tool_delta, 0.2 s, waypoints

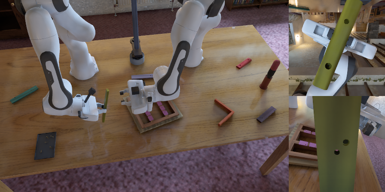R -209 998 751, 95 28 16, 26 -37 -89, 31. L -106 941 775, -99 0 -16, 16 0 -99, 50. Camera 1137, 0 77 64, 100 0 0

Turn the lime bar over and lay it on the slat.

R512502508495519527494 L500500500
